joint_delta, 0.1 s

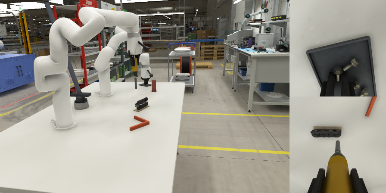R joints 135 -29 -77 102 -28 86 -95, 414 -25 327, 0 0 -100, -38 -92 0, 35. L joints -6 33 -50 124 39 41 -128, 333 727 28, 0 0 -100, -71 -70 0, 10. Camera 764 -1432 507, -20 94 -27, 98 19 -4

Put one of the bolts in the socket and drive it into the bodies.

R500500500499500501500466 L500500500500500500500490
